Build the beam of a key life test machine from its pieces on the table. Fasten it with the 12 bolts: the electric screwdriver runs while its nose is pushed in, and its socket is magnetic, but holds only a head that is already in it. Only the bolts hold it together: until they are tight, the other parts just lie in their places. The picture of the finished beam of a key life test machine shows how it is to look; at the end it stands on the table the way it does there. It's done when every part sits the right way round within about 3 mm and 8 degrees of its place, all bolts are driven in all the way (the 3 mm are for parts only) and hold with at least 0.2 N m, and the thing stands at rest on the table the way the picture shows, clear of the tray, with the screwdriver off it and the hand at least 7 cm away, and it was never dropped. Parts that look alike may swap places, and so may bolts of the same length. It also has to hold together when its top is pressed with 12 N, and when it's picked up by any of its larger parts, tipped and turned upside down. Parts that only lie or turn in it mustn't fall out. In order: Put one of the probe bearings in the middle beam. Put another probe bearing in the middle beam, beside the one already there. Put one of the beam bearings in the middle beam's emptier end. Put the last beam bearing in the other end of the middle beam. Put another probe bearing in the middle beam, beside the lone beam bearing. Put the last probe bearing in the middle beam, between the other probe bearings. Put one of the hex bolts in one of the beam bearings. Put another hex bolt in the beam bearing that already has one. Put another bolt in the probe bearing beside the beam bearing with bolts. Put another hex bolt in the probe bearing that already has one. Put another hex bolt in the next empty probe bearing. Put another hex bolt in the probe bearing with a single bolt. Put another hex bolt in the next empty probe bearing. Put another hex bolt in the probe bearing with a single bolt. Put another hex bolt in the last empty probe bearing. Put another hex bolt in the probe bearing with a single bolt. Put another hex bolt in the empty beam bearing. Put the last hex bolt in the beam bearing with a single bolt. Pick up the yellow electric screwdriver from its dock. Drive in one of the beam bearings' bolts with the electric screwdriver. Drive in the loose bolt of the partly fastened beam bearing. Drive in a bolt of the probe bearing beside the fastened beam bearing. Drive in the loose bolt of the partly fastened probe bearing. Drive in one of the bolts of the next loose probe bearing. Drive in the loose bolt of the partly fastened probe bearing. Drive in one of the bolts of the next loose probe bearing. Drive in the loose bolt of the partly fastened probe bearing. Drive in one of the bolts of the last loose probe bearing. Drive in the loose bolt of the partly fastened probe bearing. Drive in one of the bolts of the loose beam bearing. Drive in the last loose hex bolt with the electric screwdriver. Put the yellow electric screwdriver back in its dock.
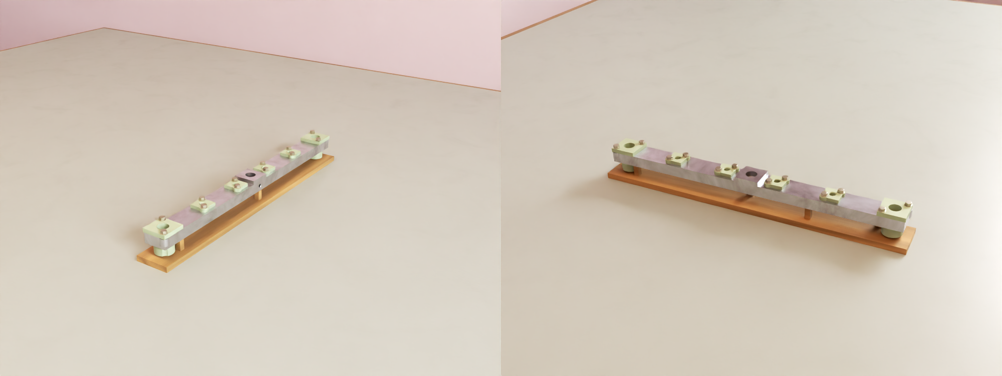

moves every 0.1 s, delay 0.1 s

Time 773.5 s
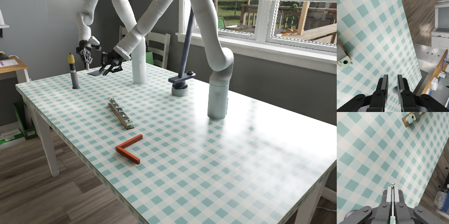C526 R379607613509579440483442421002e411477652 L414597566427568501433428480015e521481564

R504493447491505496500 L477501519516487513500
R504492448491504496500 L476502520517488513500
R504492454492504496500 L474504514516489512500
R503494463493503496500 L473506511514491511500
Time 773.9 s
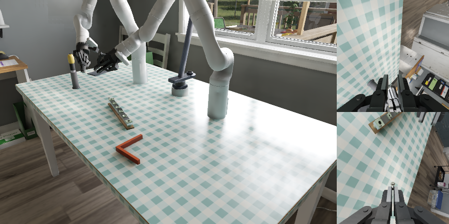C526 R381604591511571430474434429002e409478647 L404597574416554500453426451015e511488570

R503496474495503498500 L475507507511493509500
R501497483496502499500 L480507505509495507500
R500498491 L486504503506497504500
L491503501
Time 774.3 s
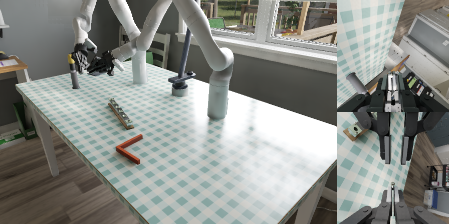C526 R382602580511566425469431435002e407479645 L394600577410543499467430436015e501495572

L495501500500500501500
hold
hold
L500499501
